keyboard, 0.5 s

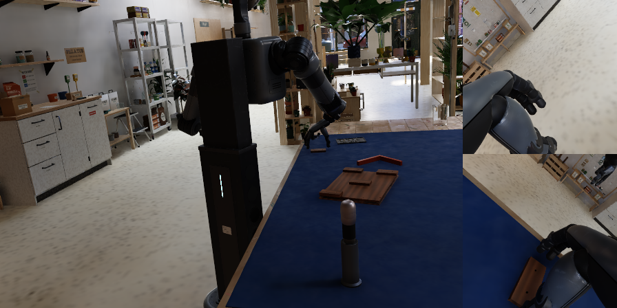R 383 541 2058, 0 100 0, -98 0 20, 85, tips 17 -4 123, 28 97 125, 6 97 124, -13 40 66. L -177 471 2270, 1 100 0, 81 -1 -58, 46, tips 17 -15 124, 26 -78 125, 6 -78 125, -13 -40 67. Base. Camera 576, -3 25 97, 99 11 0

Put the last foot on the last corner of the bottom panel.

R> d1 f10 w1 e1
